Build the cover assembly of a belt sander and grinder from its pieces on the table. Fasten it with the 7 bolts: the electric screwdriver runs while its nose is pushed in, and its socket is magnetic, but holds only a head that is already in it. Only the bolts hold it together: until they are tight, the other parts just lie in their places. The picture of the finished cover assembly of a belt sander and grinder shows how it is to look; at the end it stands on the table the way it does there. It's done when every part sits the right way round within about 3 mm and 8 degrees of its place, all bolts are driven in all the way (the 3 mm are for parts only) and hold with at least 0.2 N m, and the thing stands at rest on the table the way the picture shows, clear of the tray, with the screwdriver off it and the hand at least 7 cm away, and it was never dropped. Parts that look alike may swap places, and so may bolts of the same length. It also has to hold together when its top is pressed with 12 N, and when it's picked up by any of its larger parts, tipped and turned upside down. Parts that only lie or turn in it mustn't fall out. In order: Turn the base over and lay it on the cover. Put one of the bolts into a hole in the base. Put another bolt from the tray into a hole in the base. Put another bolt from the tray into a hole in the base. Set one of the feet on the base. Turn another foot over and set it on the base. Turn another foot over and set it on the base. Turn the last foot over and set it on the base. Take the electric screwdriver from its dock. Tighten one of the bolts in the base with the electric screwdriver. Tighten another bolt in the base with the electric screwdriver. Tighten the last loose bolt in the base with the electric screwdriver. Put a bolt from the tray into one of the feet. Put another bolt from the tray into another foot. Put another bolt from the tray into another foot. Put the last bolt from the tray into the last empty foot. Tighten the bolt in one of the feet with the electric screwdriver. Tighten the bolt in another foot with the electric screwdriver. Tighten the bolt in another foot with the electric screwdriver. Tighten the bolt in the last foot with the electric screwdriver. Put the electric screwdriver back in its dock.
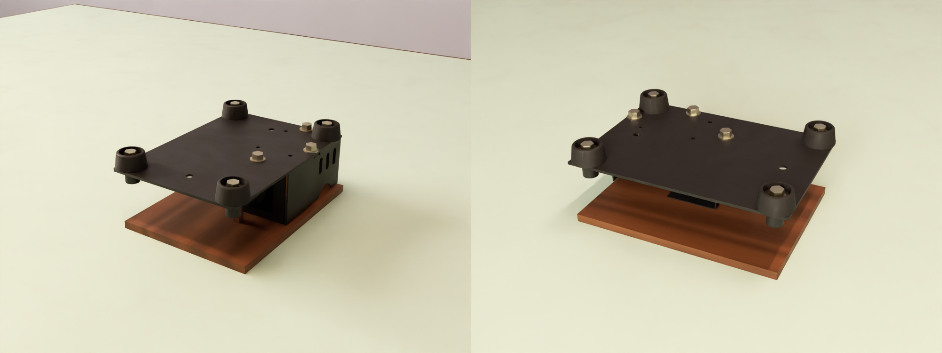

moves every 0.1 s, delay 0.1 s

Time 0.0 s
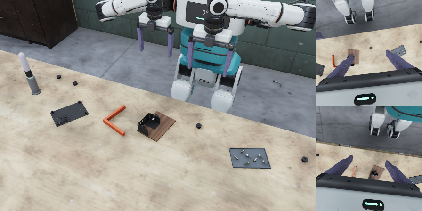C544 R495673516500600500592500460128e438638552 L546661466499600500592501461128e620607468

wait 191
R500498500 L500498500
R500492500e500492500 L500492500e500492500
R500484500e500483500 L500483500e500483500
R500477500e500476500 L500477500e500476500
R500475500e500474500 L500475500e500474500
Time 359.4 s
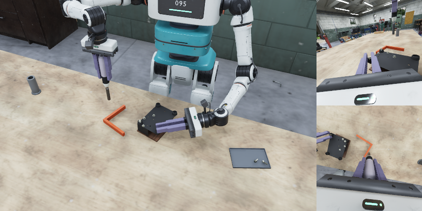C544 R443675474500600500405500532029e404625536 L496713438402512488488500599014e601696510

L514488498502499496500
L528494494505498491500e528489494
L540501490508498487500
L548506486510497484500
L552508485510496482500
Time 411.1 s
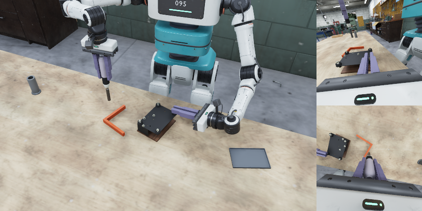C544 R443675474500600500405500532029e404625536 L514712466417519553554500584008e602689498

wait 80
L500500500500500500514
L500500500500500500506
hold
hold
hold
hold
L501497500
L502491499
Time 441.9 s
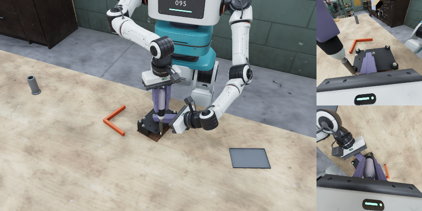C544 R501684437499600500407499463029e459624499 L494716456425545548554501584000e586681486

R497499500
R498499500
hold
hold
hold
hold
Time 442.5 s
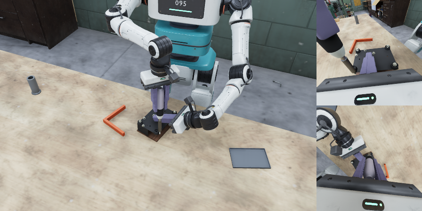C544 R500684437499600500407499463029e458624499 L494716456425545548554501584000e586681486

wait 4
R500498500
R501495500
R500492500
R498492503
R494493508
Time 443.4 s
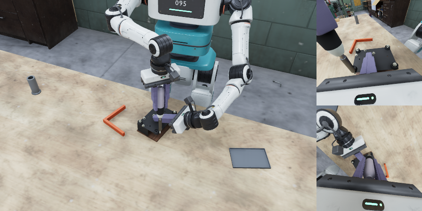C544 R500682437499600500407499463029e458623499 L494716456425545548554501584000e586681486

R489493514
R487494516
R490495514
R494496509
R497498504
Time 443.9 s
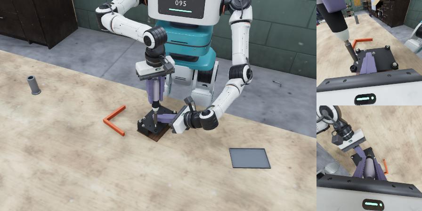C544 R495679444499600499407499463029e448622501 L494716456425545548554501584000e586681486

hold
hold
hold
hold
hold
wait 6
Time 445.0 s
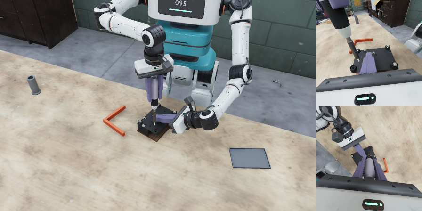C544 R494678445499600500407499463029e447622502 L494716456425545548554501584000e586681486

hold
hold
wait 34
R500500498
R501500492
R502500486
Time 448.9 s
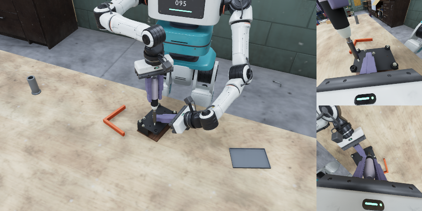C544 R494679444499600500407499463029e447622502 L494716456425545548554501584000e586681486

R503500484
R503501485
R502504489
R501506494
R500506498
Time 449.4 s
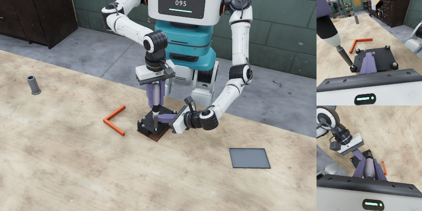C544 R496680438499600500407499463029e455622500 L494716456425545548554501584000e586681486

R499505499
R499504500
R499505500
hold
R499505500
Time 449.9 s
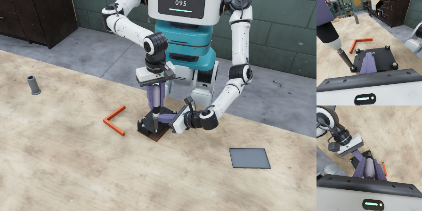C544 R496681438499600500407499463029e455623500 L494716456425545548554501584000e586681486

hold
hold
hold
hold
R500503499
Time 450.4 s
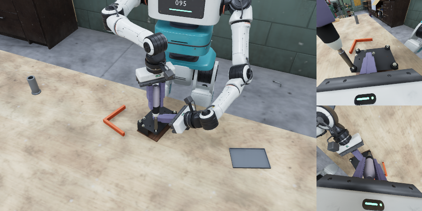C544 R496682438499600500407499463029e455623500 L494716456425545548554501584000e586681486

R499499497
R499499496
R500499497
R501499499
R502499500
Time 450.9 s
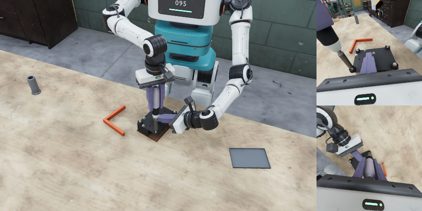C544 R495682437499600500407499463029e455623499 L494716456425545548554501584000e586681486

R502499501
R501500502
R499500502
R498500502
R498500501
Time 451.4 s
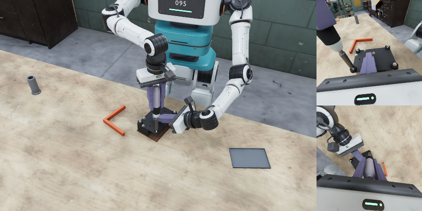C544 R496682438499600500407499463029e455623500 L494716456425545548554501584000e586681486

R498500500
R498500499
R498499498
R498499497
R501499497
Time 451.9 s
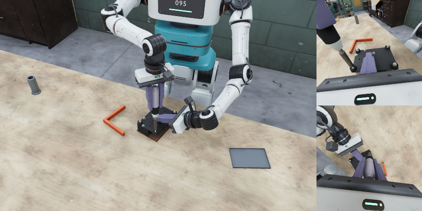C544 R495682438499600500407499463029e454623500 L494716456425545548554501584000e586681486

R502500497
R502500498
R502500499
R501499501
R499499501
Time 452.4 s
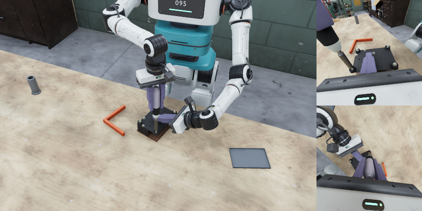C544 R496682437499600500407499463029e456623499 L494716456425545548554501584000e586681486

hold
R499500500
hold
hold
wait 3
R501501500
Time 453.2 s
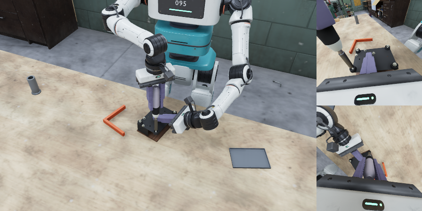C544 R496682437499600500407499463029e455623500 L494716456425545548554501584000e586681486

R502502501
R503502501
R503502501
R503504500
R501506500
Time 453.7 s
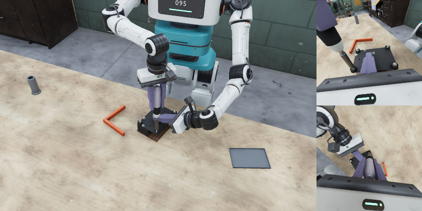C544 R497683438499600500407499463029e455623500 L494716456425545548554501584000e586681486

R500504499
R500505499
R499505498
R500504497
R501503497
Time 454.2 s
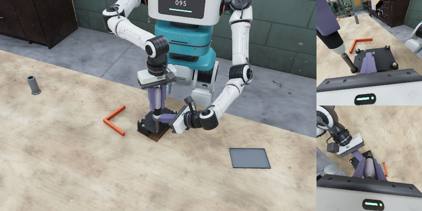C544 R497684438499600500407499463029e455624499 L494716456425545548554501584000e586681486

R503502498
R503503499
R501503500
R500503502
R499503502
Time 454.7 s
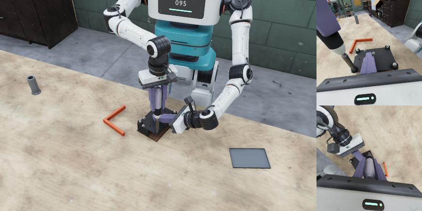C544 R497684438498600500407498463029e456624499 L494716456425545548554501584000e586681486

R498503500
R497503499
R497503498
R498503497
R499503496
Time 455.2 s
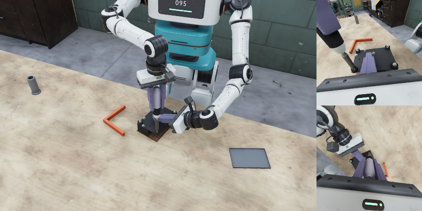C544 R496684438500600500407500463029e454624500 L494716456425545548554501584000e586681486

R501503496
R501503496
R502503497
R501503499
R500503500
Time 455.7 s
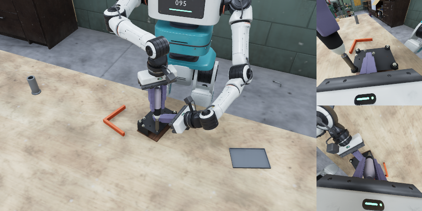C544 R497684438498600501407499463029e457624499 L494716456425545548554501584000e586681486

R499504500
hold
R500505499
hold
R500505499
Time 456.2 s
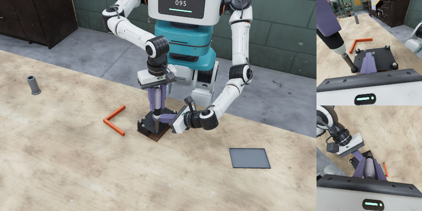C544 R497684438499600500407499463029e455624499 L494716456425545548554501584000e586681486

hold
hold
hold
hold
hold
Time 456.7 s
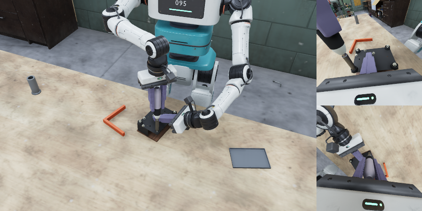C544 R497685438499600500407499463029e455624499 L494716456425545548554501584000e586681486

R499505498
hold
R500505498
R500505498
hold
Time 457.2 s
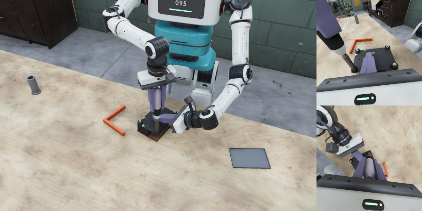C544 R497685438499600500407499463029e455624499 L494716456425545548554501584000e586681486

hold
hold
hold
hold
hold
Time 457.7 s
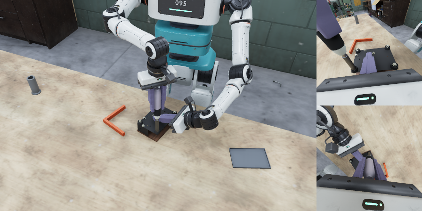C544 R497685438499600500407499463029e455624499 L494716456425545548554501584000e586681486

hold
hold
R500504498
R500505498
R500506498
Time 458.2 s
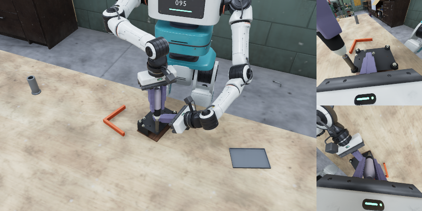C544 R497685438499600500407499463029e455625499 L494716456425545548554501584000e586681486

hold
R500505498
hold
R500505498
hold
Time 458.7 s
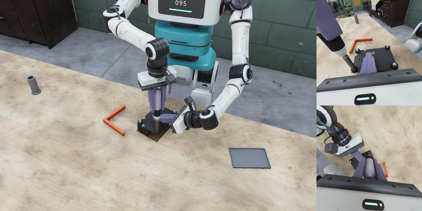C544 R497686438499600501407499463029e456625499 L494716456425545548554501584000e586681486

R500505498
hold
R500505498
hold
R500505498
